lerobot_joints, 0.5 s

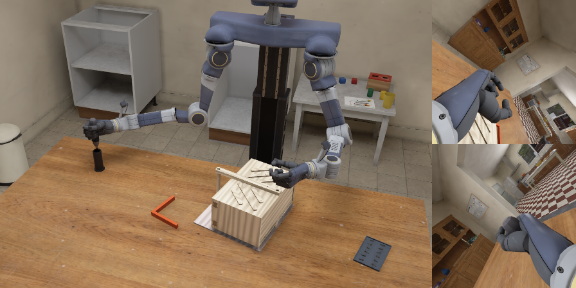R joints 68 21 2 59 112 -37 -28, 423 -685 223, 100 0 3, 0 -99 11, 0, tips 35 63 103, 20 37 69, 5 36 68, -9 33 65, -22 31 62. L joints 54 31 -58 77 117 -51 5, 564 111 320, 0 -100 9, -100 0 0, 12, tips 17 -28 107, 17 -66 107, 7 -43 74, -10 -40 66, -21 -39 60. Torso joints 651. Base. Camera 1864 285 1230, -81 -23 -53, -28 96 2
{"right_j1.pos": 68.1, "right_j2.pos": 20.9, "right_j3.pos": 2.3, "right_j4.pos": 59.0, "right_j5.pos": 112.0, "right_j6.pos": -36.5, "right_j7.pos": -28.4, "right_grip.pos": 0, "right_thumb_x.pos": 34.9, "right_thumb_y.pos": 63.0, "right_thumb_z.pos": 103.3, "right_index_x.pos": 19.6, "right_index_y.pos": 37.0, "right_index_z.pos": 68.9, "right_middle_x.pos": 5.3, "right_middle_y.pos": 35.5, "right_middle_z.pos": 68.4, "right_ring_x.pos": -9.5, "right_ring_y.pos": 32.8, "right_ring_z.pos": 64.6, "right_little_x.pos": -21.5, "right_little_y.pos": 31.3, "right_little_z.pos": 62.0, "left_j1.pos": 54.0, "left_j2.pos": 30.6, "left_j3.pos": -58.1, "left_j4.pos": 77.4, "left_j5.pos": 117.2, "left_j6.pos": -50.6, "left_j7.pos": 5.2, "left_grip.pos": 13, "left_thumb_x.pos": 17.1, "left_thumb_y.pos": -27.8, "left_thumb_z.pos": 106.5, "left_index_x.pos": 17.4, "left_index_y.pos": -66.3, "left_index_z.pos": 107.3, "left_middle_x.pos": 6.6, "left_middle_y.pos": -43.4, "left_middle_z.pos": 73.7, "left_ring_x.pos": -9.8, "left_ring_y.pos": -39.9, "left_ring_z.pos": 65.9, "left_little_x.pos": -21.3, "left_little_y.pos": -39.2, "left_little_z.pos": 59.5, "t1.pos": 651.4, "forward.pos": 0.0, "left.pos": 0.0, "turn_left.pos": 0.0}

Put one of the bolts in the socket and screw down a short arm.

{"right_j1.pos": 71.6, "right_j2.pos": 20.9, "right_j3.pos": -3.0, "right_j4.pos": 72.8, "right_j5.pos": 94.3, "right_j6.pos": -31.9, "right_j7.pos": -5.1, "right_grip.pos": 0, "right_thumb_x.pos": 34.1, "right_thumb_y.pos": 64.4, "right_thumb_z.pos": 102.2, "right_index_x.pos": 20.1, "right_index_y.pos": 43.4, "right_index_z.pos": 58.9, "right_middle_x.pos": 6.3, "right_middle_y.pos": 42.6, "right_middle_z.pos": 56.4, "right_ring_x.pos": -9.6, "right_ring_y.pos": 42.5, "right_ring_z.pos": 51.0, "right_little_x.pos": -21.8, "right_little_y.pos": 41.8, "right_little_z.pos": 47.3, "left_j1.pos": 54.0, "left_j2.pos": 30.6, "left_j3.pos": -58.0, "left_j4.pos": 77.4, "left_j5.pos": 117.3, "left_j6.pos": -50.7, "left_j7.pos": 5.2, "left_grip.pos": 12, "left_thumb_x.pos": 17.1, "left_thumb_y.pos": -27.2, "left_thumb_z.pos": 106.4, "left_index_x.pos": 17.3, "left_index_y.pos": -66.2, "left_index_z.pos": 107.3, "left_middle_x.pos": 6.6, "left_middle_y.pos": -43.6, "left_middle_z.pos": 73.4, "left_ring_x.pos": -9.8, "left_ring_y.pos": -40.6, "left_ring_z.pos": 65.8, "left_little_x.pos": -21.5, "left_little_y.pos": -39.0, "left_little_z.pos": 59.6, "t1.pos": 651.5, "forward.pos": 0.0, "left.pos": 0.0, "turn_left.pos": 0.0}
